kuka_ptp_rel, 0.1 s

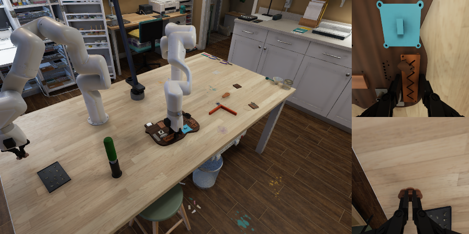R joints -34 9 -44 138 12 35 101, 139 -747 71, 1 -1 -100, 17 99 -1, 7. L joints 46 37 -2 97 2 47 126, 490 -79 42, -1 1 -100, 99 -11 -1, 39. Camera 1099 -631 826, -57 53 -63, 66 75 2

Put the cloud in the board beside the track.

R: PTP_REL {A1 1.79, A2 -3.79, A3 0.63, A4 2.55, A5 -5.36, A6 0.23, A7 0.10}
R: GRIP(0.0)
L: PTP_REL {A1 -0.05, A2 -0.63, A3 -0.04, A4 0.13, A5 0.00, A6 0.49, A7 -0.08}
